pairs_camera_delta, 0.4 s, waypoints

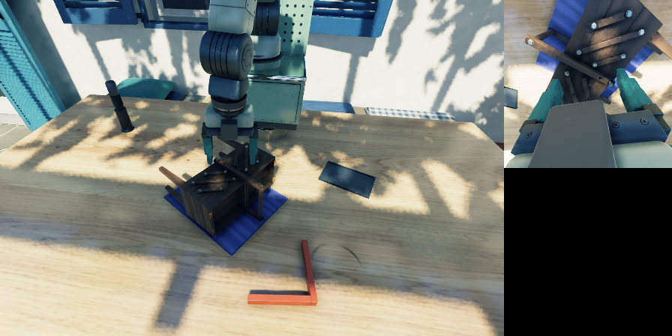R -48 -26 555, -3 75 66, -100 0 -4, 87. Camera 502, 1 -75 -66

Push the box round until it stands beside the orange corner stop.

position x=-3 y=+0 z=-1 rotation rx=+0.1 ry=-1.9 rz=-1.7 grip=+3
